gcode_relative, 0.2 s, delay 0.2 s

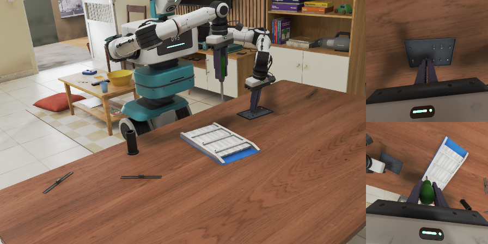R 422 10 259, 0 0 -100, 21 -98 0, 35. L 361 275 19, -22 1 -97, -4 -100 -1, 4. Base. Camera 1553 -1097 722, -73 57 -39, 64 77 -7

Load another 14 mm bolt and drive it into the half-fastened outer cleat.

T1 G91 G1 X0.0 Y0.0 Z0.0 A0.0 B0.0 C0.0 S0.0
T2 G91 G1 X-1.0 Y-0.3 Z-0.9 A0.1 B-4.4 C-0.1 S7.0
